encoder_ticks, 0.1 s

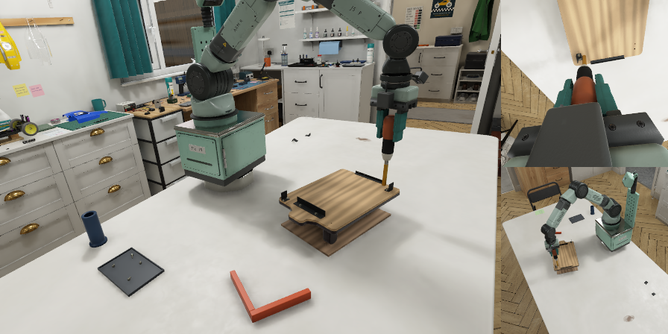R joints 2 42 15 86 -12 54 123, 545 39 243, 0 1 -100, -95 30 0, 34. Camera 717 -763 517, -57 71 -41, 80 59 -8
2076,2524,2215,3028,1913,2657,3452,34

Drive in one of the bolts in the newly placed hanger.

2073,2530,2213,3027,1912,2650,3454,24
